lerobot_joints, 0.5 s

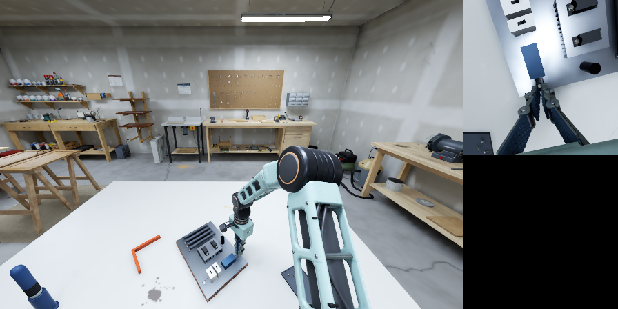R joints 6 40 22 104 -19 40 -104, 507 101 48, -2 3 -100, 78 63 0, 5. Torso joints 306. Base. Camera 13 135 721, 93 0 -37, 0 -100 0
{"j1.pos": 6.0, "j2.pos": 40.2, "j3.pos": 21.8, "j4.pos": 104.0, "j5.pos": -18.6, "j6.pos": 40.2, "j7.pos": -103.5, "grip.pos": 4, "t1.pos": 306.2, "forward.pos": 0.0, "left.pos": 0.0, "turn_left.pos": 0.0}

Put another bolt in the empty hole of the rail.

{"j1.pos": 5.7, "j2.pos": 40.2, "j3.pos": 21.6, "j4.pos": 104.4, "j5.pos": -18.9, "j6.pos": 39.2, "j7.pos": -103.0, "grip.pos": 4, "t1.pos": 306.2, "forward.pos": 0.0, "left.pos": 0.0, "turn_left.pos": 0.0}
